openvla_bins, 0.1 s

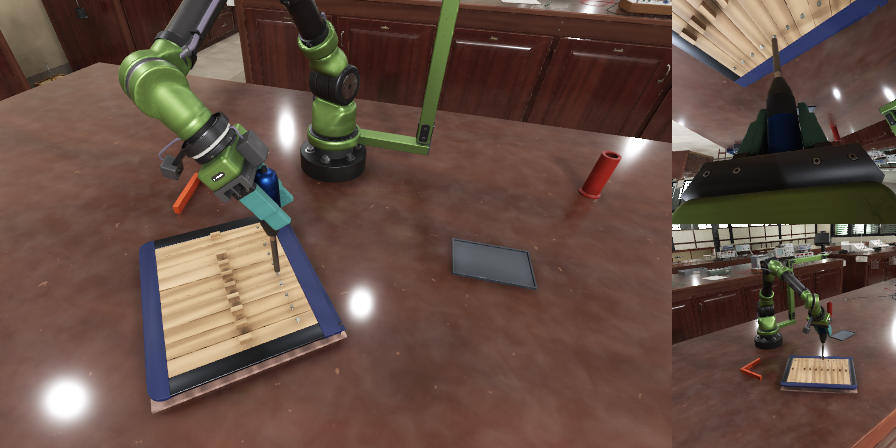R -82 -23 529, 56 61 56, -2 -66 75, 40. Camera 508, 2 -75 -66

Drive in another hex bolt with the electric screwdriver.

130 131 124 128 128 128 81
